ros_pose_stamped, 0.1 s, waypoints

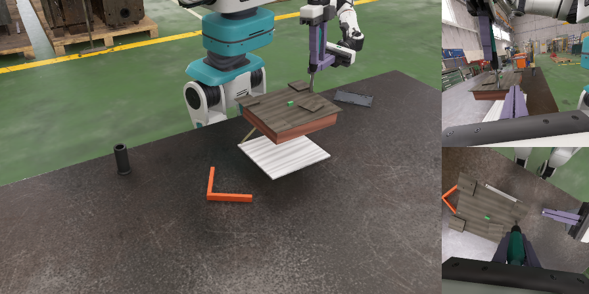R 472 -80 308, 14 2 -99, -8 100 1, 27. L 399 11 214, 0 -99 -14, -100 0 0, 2. Base. Camera 1111 -1067 802, -60 54 -59, 67 74 0
right_pose: {position: {x: 0.4723, y: -0.0797, z: 0.3079}, orientation: {x: -0.039, y: 0.997, z: 0.006, w: 0.071}}
right_gripper: {position: 0.0268}
left_pose: {position: {x: 0.3988, y: 0.0112, z: 0.2144}, orientation: {x: 0.532, y: -0.534, z: 0.464, w: 0.466}}
left_gripper: {position: 0.0016}
base: {forward: 0.0000, left: 0.0000, turn_left: 0.000}

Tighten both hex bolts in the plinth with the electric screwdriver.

right_pose: {position: {x: 0.4730, y: -0.0788, z: 0.3113}, orientation: {x: -0.031, y: 0.997, z: 0.002, w: 0.066}}
right_gripper: {position: 0.0000}
left_pose: {position: {x: 0.3992, y: 0.0117, z: 0.2141}, orientation: {x: 0.535, y: -0.534, z: 0.460, w: 0.466}}
left_gripper: {position: 0.0001}
